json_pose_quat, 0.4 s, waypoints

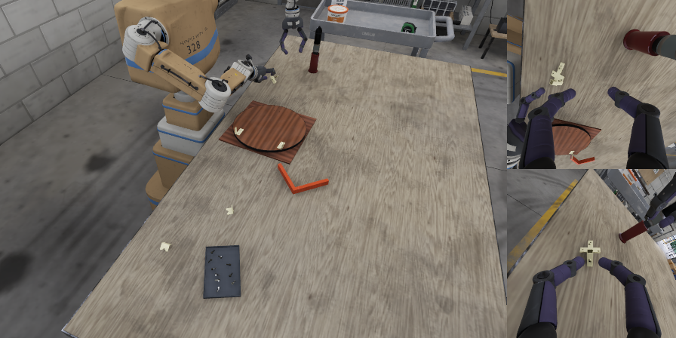R 331 193 51, 21 85 -49, 80 14 59, 21, tips 0 -19 146, 0 19 146. L 409 303 141, 15 -9 -98, 89 45 9, 50, tips 0 34 146, 0 -33 147. Base. Camera 765 -1105 824, -25 65 -71, 93 37 1
{"right": {"position": [0.331, 0.193, 0.051], "rotation": [0.145, -0.443, -0.741, -0.484], "gripper": 0.021, "thumb": [0.000, -0.019, 0.146], "index": [0.000, 0.019, 0.146]}, "left": {"position": [0.409, 0.303, 0.141], "rotation": [0.089, 0.525, 0.847, 0.000], "gripper": 0.050, "thumb": [0.000, 0.034, 0.146], "index": [0.000, -0.033, 0.147]}, "base": [0.000, 0.000, 0.000]}

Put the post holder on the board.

{"right": {"position": [0.338, 0.223, 0.030], "rotation": [0.143, -0.437, -0.740, -0.490], "index": [0.000, 0.018, 0.146]}, "left": {"position": [0.409, 0.302, 0.141]}}
